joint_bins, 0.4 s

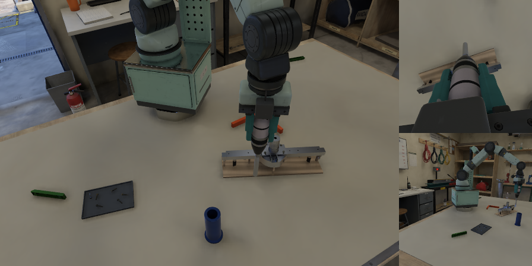R joints -58 40 -14 86 11 55 32, 357 383 260, 0 0 -100, 16 -99 0, 36. Camera 799 422 670, -68 -28 -68, -32 94 -7

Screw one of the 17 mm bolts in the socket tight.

99 121 135 143 122 117 144 0
